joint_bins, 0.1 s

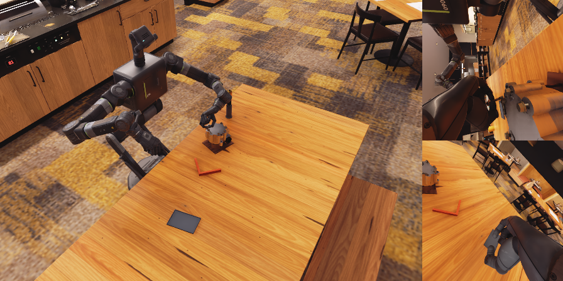R joints 60 84 -35 109 92 -75 4, 427 -403 302, 0 0 -100, 94 34 0, 9, tips 18 30 107, 18 64 108, 7 44 74, -10 40 66, -21 39 60. L joints 52 35 -50 97 109 -66 -116, 458 20 164, 43 -63 -64, 78 62 -10, 0, tips 18 -40 106, 20 -55 107, 7 -45 62, -10 -43 56, -22 -42 51. Torso joints 276. Base. Camera 1271 -1163 1383, -41 61 -67, 84 54 -2

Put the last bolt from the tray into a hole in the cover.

128 128 128 128 128 128 128 24 128 128 128 128 128 128 128 128 128 128 128 128 128 128 128 128 128 128 128 128 128 127 0 128 128 128 128 128 128 128 128 128 128 128 128 128 128 128 128 128 128 128
